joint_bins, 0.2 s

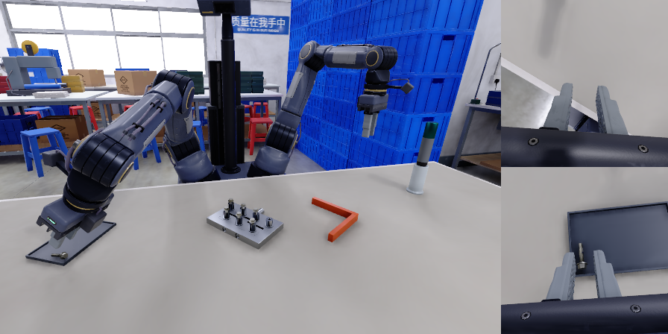R joints -15 55 -49 56 -19 83 105, 545 -426 54, -29 -55 -78, -89 46 0, 20. L joints -24 -7 -37 93 -23 87 17, 332 401 172, 1 0 -100, 50 -86 1, 25. Torso joints 309. Base. Camera 1046 -164 369, -91 22 -36, 23 97 0

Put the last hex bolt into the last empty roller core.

130 130 128 126 127 128 127 45 128 128 128 128 128 128 128 59 128 128 128 128
